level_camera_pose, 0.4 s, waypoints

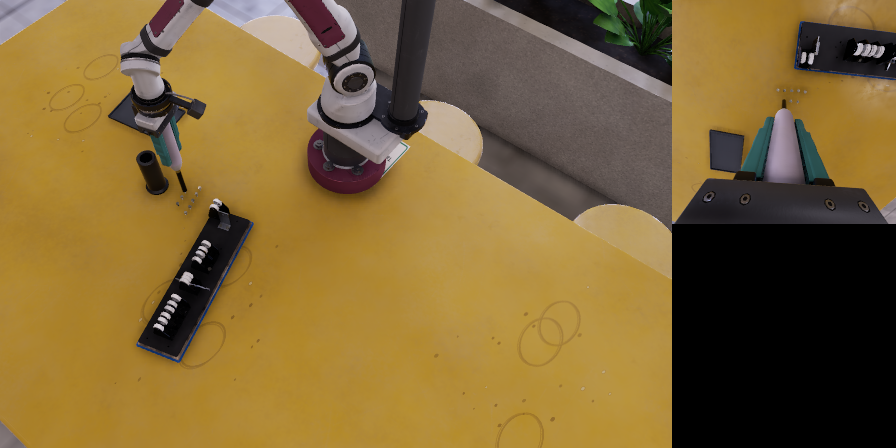R -316 976 753, -2 100 1, -35 0 -94, 29. Camera 1875, 0 85 52, 100 0 0
R421744438498600501465500406029

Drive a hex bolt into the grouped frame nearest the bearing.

R421743438498600501465500406000
